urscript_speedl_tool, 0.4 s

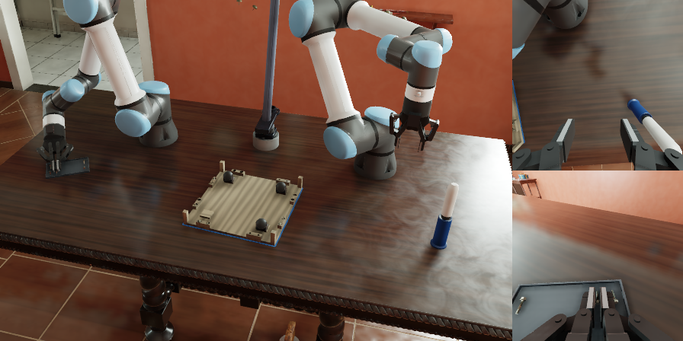R -706 1050 1582, 20 50 -84, -97 0 -23, 6. L 448 799 1325, 0 100 0, 94 0 -33, 56. Camera 1075, 0 56 83, 100 -1 0

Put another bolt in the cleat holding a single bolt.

speedl(in_tool([0.020, -0.007, -0.006, 0.02, -0.02, -0.01]), a=5) # right
rq_move(254) # right
speedl(in_tool([0.000, 0.000, 0.000, 0.00, 0.00, 0.00]), a=5) # left
rq_move(89) # left
